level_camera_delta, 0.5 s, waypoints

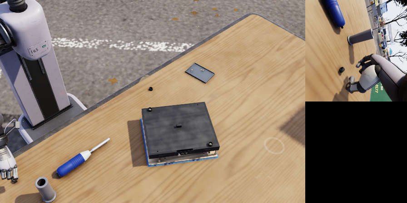R -471 976 492, -25 94 -21, 66 1 -75, 19, tips 14 17 90, 14 61 92, 5 36 62, -9 34 55. Base. Camera 1788, 1 77 64, 100 -1 0

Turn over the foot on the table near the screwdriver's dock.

R502518499472498536501t500500500i500500500m500500500r500500500 B500500500
